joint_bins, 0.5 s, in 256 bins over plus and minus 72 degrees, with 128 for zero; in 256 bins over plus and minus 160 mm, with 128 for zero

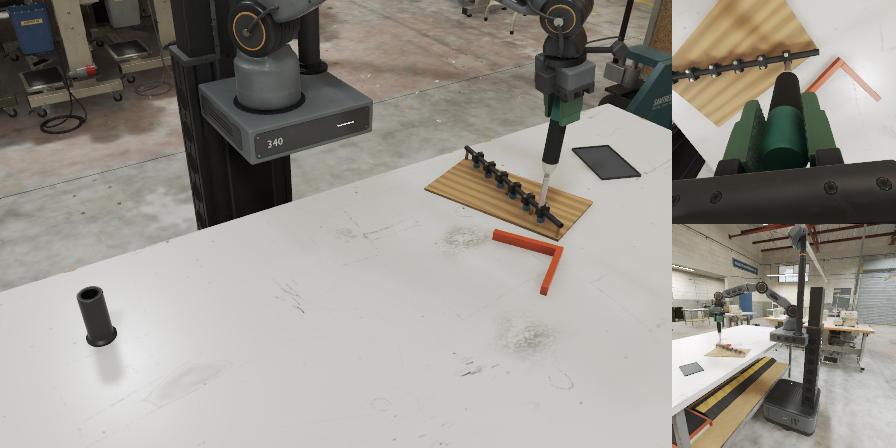R joints -32 48 61 9 64 127, 564 344 248, 3 19 -98, 99 -16 0, 30. Torso joints 525. Base. Camera 1267 -544 732, -71 42 -57, 51 86 -1

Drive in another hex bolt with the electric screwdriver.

128 128 129 128 127 128 0 128 128 128 128
